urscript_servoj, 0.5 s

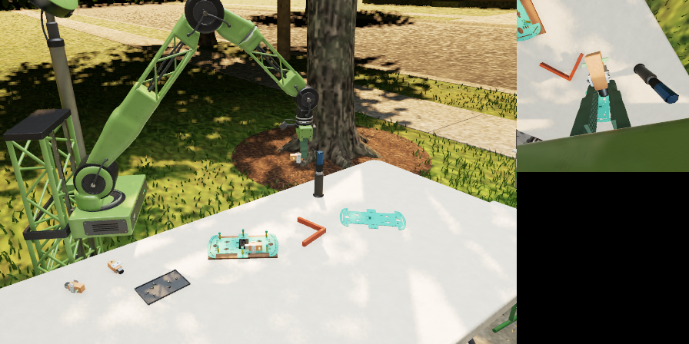R joints -6 35 103 0 43 7, 829 85 1003, 0 0 -100, 2 100 0, 18. Torso joints 632. Base. Camera 553 -1448 1641, 6 91 -41, 100 -7 -2
servoj([-0.1089, 0.6051, 1.7950, 0.0070, 0.7505, 0.1289])
rq_move(212)
set_torso([0.632])
set_base([0.000, 0.000, 0.0000])

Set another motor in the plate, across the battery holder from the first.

servoj([-0.1099, 0.6057, 1.7941, 0.0060, 0.7514, 0.1305])
rq_move(236)
set_base([-0.132, -0.077, -0.0195])
